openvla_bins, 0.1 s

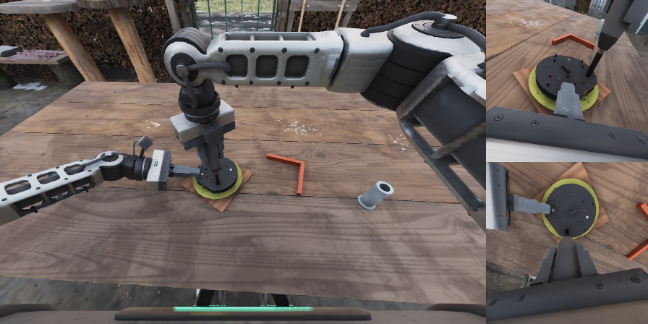R -74 -12 389, 0 64 77, 81 -45 37, 31. L -145 32 494, 92 11 37, 17 76 -63, 0. Base. Head 0 50. Camera 451, 0 -64 -77

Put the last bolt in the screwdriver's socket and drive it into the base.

128 124 123 128 128 128 49 128 128 128 128 128 128 9 128 128 128 128 128
